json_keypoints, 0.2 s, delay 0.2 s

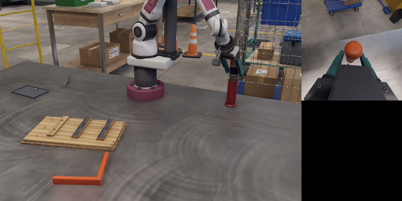R -39 378 909, -57 19 -80, 31 95 0, 50. Camera 1176 582 1318, -82 -39 -41, -42 91 -1
{"arm": {"points": [28.9, 356.0, 1005.1, -49.8, 344.8, 908.5, -28.1, 411.8, 908.8]}}

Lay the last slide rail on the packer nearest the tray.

{"arm": {"points": [39.4, 352.1, 1021.2, -39.3, 340.9, 924.7, -17.6, 407.9, 924.9]}}
